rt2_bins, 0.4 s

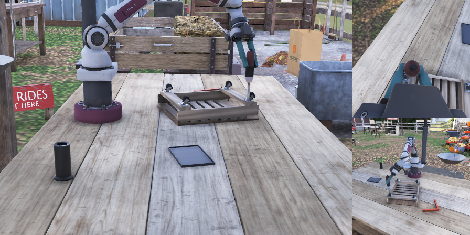R 544 10 204, 22 -54 -81, -93 -38 0, 29. Camera 271 -1607 475, 1 96 -28, 100 0 2

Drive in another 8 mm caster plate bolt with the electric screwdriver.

0 120 126 157 132 118 126 255
